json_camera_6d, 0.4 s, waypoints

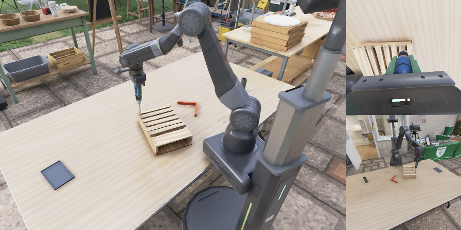R -182 -111 1229, -1 80 60, -44 -54 71, 32. Base. Camera 1645, 0 -79 -61
{"arm": {"position": [-0.182, -0.111, 1.229], "rotation": [-0.896, 0.258, -0.360, -0.443, -0.543, 0.713], "gripper": 0.032}, "base": [0.000, 0.000, 0.000]}

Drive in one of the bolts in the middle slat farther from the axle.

{"arm": {"position": [-0.181, -0.107, 1.231], "rotation": [-0.896, 0.261, -0.358, -0.443, -0.541, 0.715], "gripper": 0.000}, "base": [0.000, 0.000, 0.000]}
